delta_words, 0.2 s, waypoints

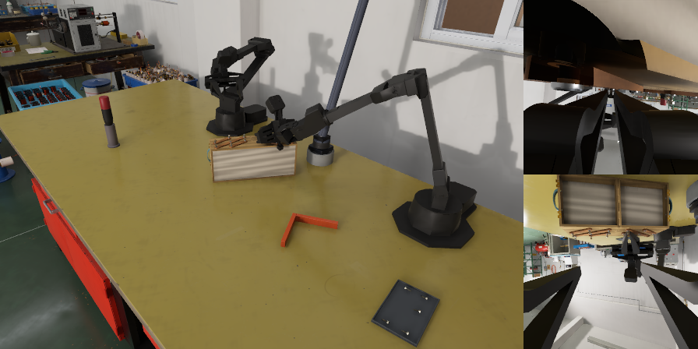R -108 442 1325, 32 32 -89, 94 2 35, 66. L 2 522 1178, -55 37 75, -80 4 -60, 6. Camera 664, 0 50 86, 100 -1 0

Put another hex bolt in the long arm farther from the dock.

R right 0 L right 0 open 15
